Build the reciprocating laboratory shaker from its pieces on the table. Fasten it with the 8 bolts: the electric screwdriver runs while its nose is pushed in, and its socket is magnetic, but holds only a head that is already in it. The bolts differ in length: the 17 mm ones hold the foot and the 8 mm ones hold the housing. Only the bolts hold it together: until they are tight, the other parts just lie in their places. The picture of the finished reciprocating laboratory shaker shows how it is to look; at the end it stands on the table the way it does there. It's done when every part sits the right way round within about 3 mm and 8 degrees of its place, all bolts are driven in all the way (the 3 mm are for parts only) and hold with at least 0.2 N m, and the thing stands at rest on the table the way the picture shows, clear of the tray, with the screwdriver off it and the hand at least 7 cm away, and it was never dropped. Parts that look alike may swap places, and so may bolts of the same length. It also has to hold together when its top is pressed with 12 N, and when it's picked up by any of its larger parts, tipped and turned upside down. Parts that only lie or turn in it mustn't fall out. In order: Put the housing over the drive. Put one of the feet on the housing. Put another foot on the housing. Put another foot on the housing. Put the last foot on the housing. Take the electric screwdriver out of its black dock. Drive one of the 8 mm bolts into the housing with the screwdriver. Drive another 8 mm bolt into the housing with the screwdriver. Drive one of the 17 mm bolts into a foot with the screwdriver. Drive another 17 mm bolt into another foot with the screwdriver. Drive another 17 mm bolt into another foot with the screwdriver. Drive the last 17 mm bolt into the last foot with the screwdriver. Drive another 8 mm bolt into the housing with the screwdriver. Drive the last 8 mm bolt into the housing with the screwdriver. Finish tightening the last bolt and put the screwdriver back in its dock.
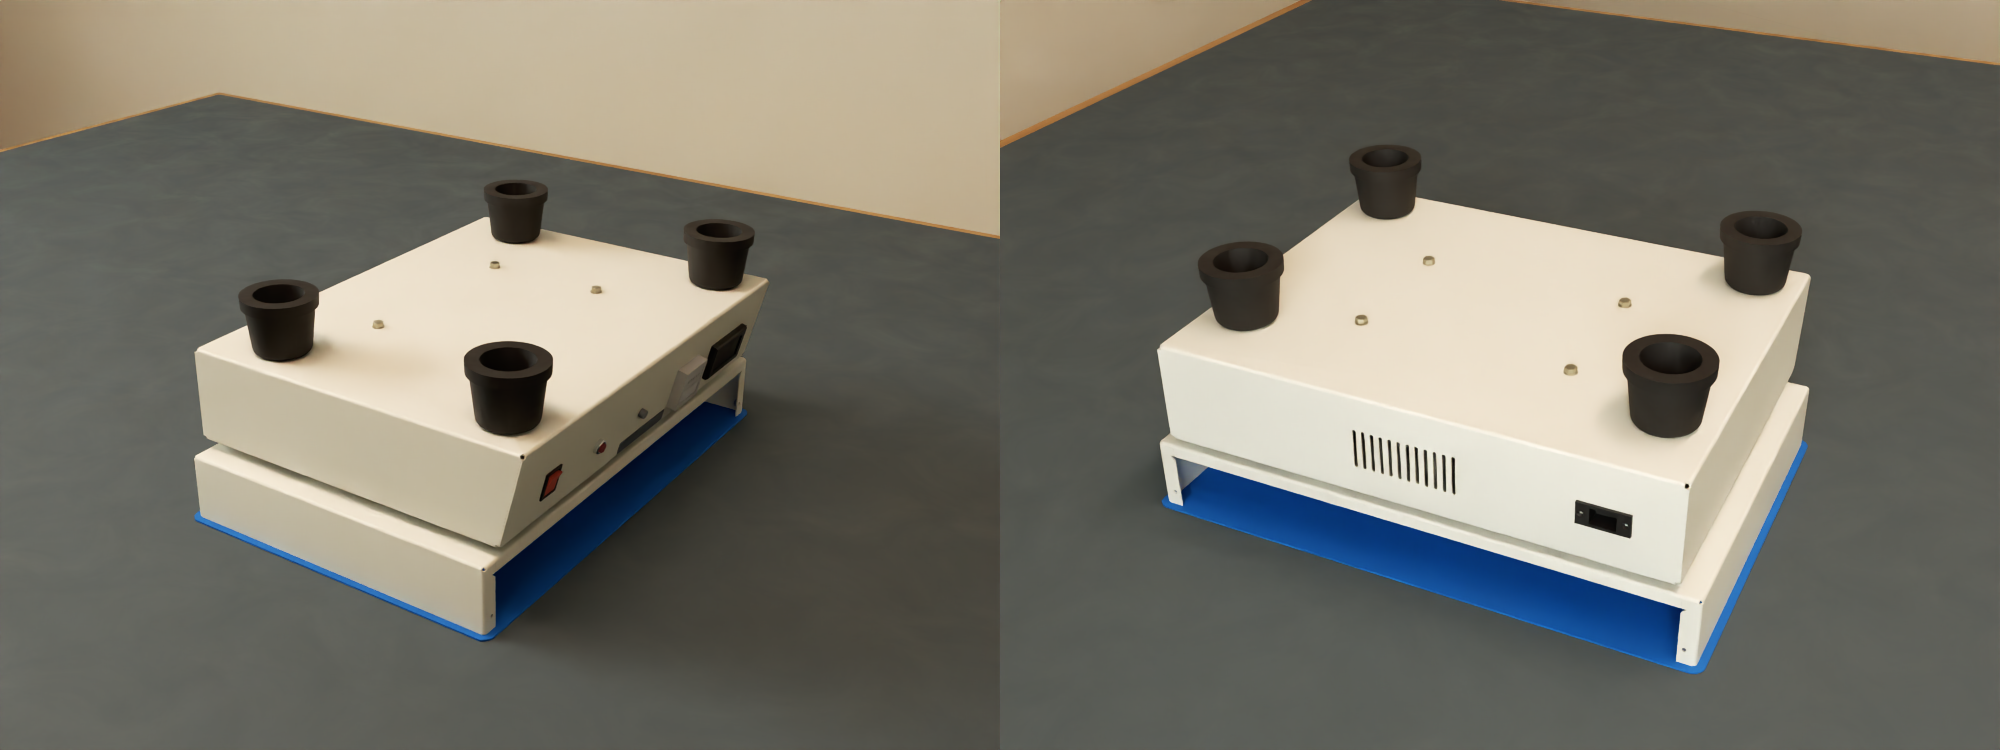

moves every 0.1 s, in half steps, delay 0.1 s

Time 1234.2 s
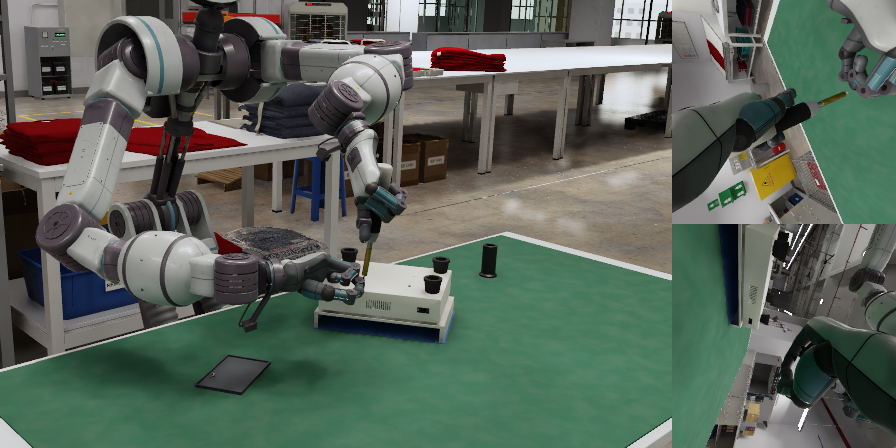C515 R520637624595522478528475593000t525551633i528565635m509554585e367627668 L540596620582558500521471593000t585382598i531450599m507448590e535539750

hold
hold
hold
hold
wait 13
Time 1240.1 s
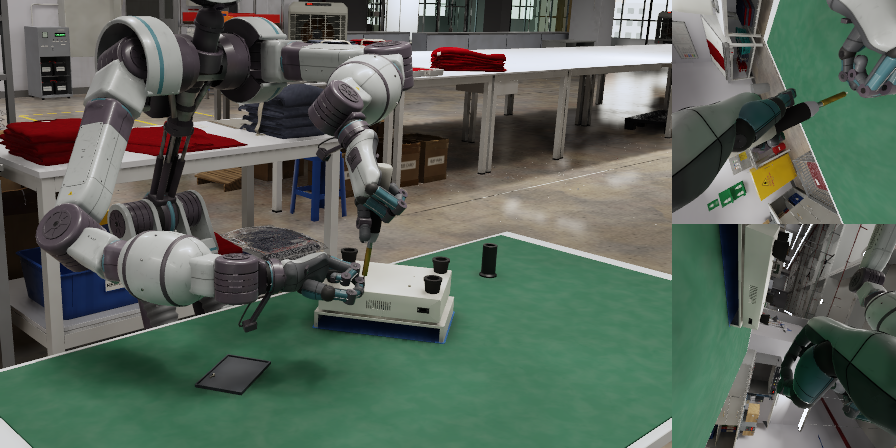C515 R520637624595522478528475593000t525551633i528565635m509554585e367627668 L540596620582558500521471593000t585382598i531450599m507448590e535539750

hold
hold
hold
hold
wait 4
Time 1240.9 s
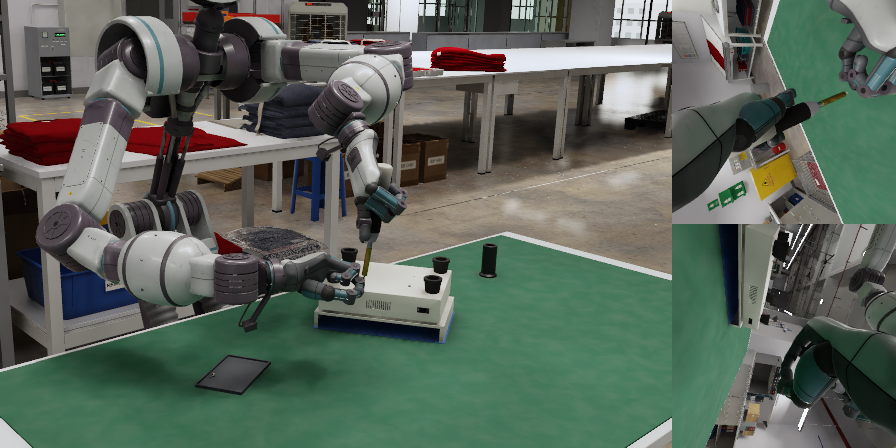C515 R520637624595522478528475593000t525551633i528565635m509554585e367627668 L540596620582558500521471593000t585382598i531450599m507448590e535539750

hold
hold
hold
hold
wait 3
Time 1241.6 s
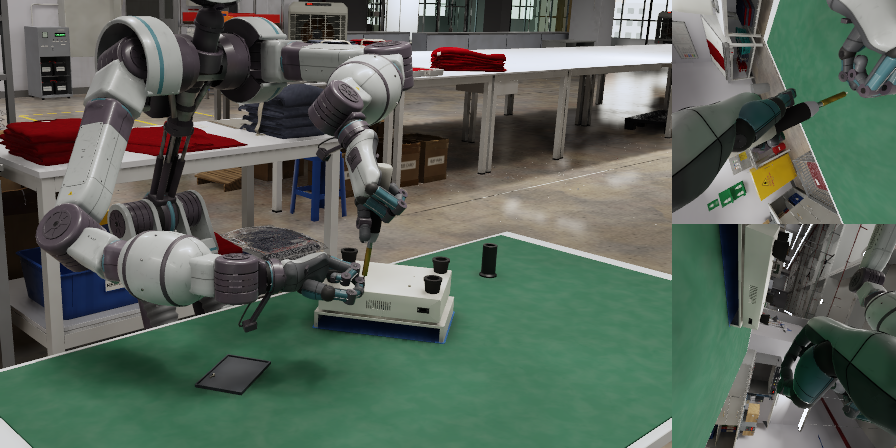C515 R520637624595522478528475593000t525551633i528565635m509554585e367627668 L540596620582558500521471593000t585382598i531450599m507448590e535539750

hold
hold
hold
hold
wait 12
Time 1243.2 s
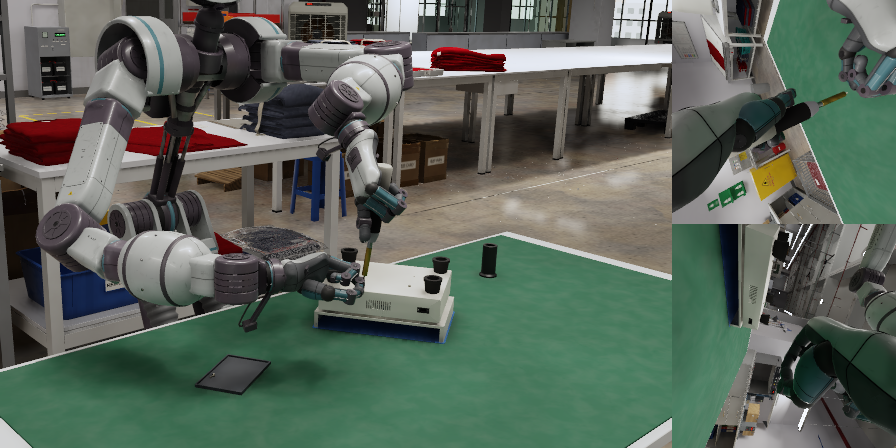C515 R520637624595522478528475593000t525551633i528565635m509554585e367627668 L540596620582558500521471593000t585382598i531450599m507448590e535539750

hold
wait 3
R497500501 L499498504
R490502503 L498498512
R480504504503502503500 L496500530500498500500
